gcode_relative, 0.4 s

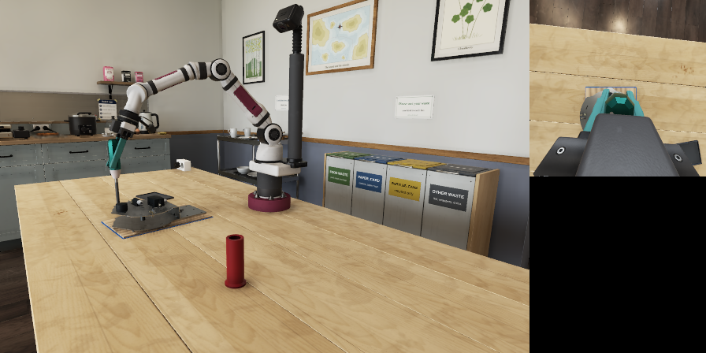R 555 -105 209, 40 0 -92, 0 -100 0, 31. Camera 809 1027 377, -60 -78 -19, -80 61 1

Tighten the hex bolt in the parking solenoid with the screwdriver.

G91 G1 X38.8 Y-8.7 Z4.0 A0.0 B0.0 C0.0 S0.2
